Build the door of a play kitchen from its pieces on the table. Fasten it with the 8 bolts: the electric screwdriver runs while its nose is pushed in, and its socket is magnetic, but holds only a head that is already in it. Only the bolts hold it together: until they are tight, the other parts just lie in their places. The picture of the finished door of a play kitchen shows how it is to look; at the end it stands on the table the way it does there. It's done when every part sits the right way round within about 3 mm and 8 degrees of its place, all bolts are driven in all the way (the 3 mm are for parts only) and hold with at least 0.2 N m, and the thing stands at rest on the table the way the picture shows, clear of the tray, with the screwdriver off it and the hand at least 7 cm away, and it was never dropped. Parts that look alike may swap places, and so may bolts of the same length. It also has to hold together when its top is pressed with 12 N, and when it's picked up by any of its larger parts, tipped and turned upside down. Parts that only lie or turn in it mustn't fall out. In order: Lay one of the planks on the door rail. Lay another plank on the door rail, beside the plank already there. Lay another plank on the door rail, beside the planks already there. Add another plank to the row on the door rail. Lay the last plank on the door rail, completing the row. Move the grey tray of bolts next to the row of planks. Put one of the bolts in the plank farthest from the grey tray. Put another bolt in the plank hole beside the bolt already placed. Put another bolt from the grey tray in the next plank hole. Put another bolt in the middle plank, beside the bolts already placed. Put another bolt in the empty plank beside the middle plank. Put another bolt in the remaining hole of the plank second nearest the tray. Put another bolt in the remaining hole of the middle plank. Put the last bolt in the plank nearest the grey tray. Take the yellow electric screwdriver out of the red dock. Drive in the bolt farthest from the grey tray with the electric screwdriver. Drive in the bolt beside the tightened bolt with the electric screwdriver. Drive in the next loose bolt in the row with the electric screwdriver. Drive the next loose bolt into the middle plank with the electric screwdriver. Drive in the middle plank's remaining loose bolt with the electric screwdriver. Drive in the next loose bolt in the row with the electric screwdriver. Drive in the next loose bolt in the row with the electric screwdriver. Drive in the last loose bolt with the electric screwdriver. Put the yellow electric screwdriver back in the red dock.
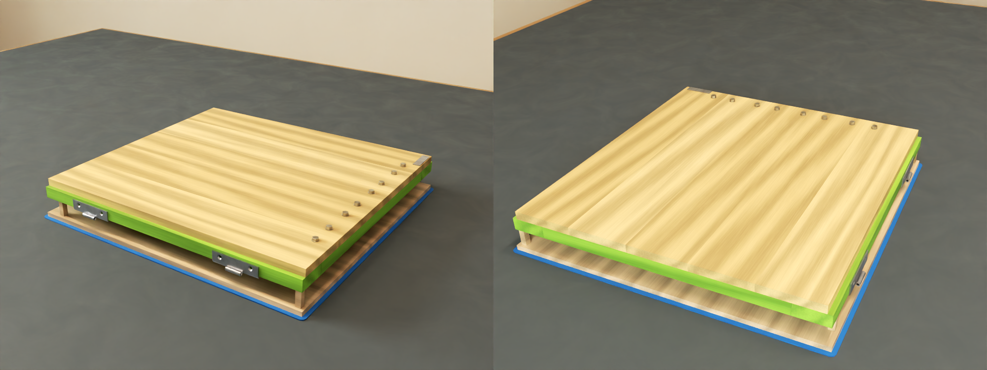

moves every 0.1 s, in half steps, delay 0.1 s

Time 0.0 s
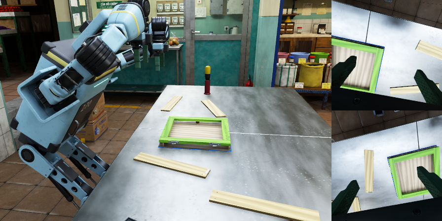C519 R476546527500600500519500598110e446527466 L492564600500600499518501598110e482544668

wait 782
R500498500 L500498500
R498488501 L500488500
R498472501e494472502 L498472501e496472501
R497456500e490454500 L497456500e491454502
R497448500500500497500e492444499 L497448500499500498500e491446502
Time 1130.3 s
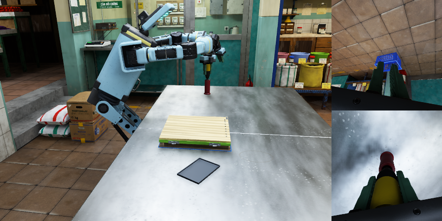C519 R573602729500600499583500556037e534551662 L617596827537585537431500572013e522546825

R500512500
R500506500
R500502500
R500500500
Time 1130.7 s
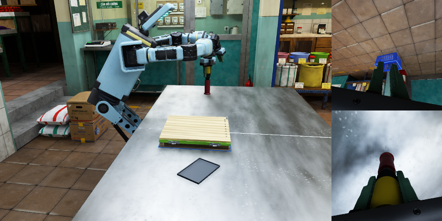C519 R573605729500600499583500556037e534553662 L617596827537585537431500572013e522546825

hold
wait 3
R498500501500500500521
hold
hold
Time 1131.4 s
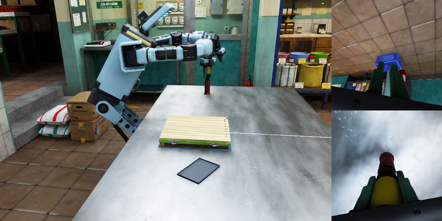C519 R573606729500600499583500556039e534553662 L617596827537585537431500572013e522546825

hold
hold
R502498499
R502494499
R500482500
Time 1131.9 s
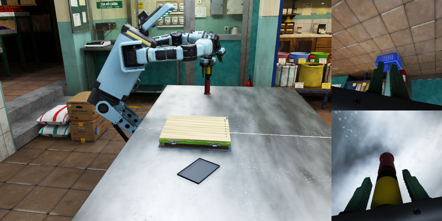C519 R573605729500600499583500556058e534553662 L617596827537585537431500572013e522546825

R498470501
R500454500
R500440500
R500432500
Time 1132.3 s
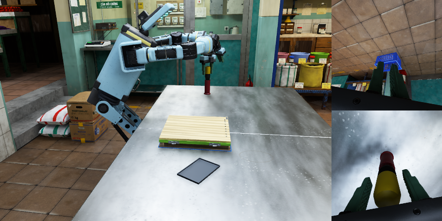C519 R573599729500600499583500556058e534550662 L617596827537585537431500572013e522546825

R500428500e495458506
R500432500
R500442500
R499460498
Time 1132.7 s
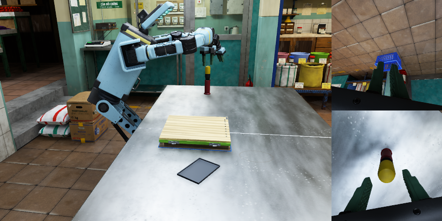C519 R573583729501600500583500556058e533541664 L617595827538585537431500572013e522545824

R501470502
R498486501
hold
hold
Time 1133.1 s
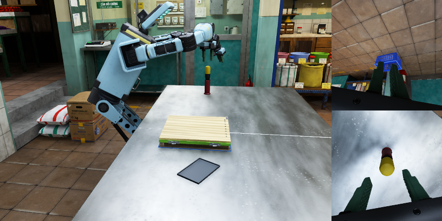C519 R573577729500600499583500556058e533538665 L617596827538585537431500572013e522545824

hold
hold
hold
hold
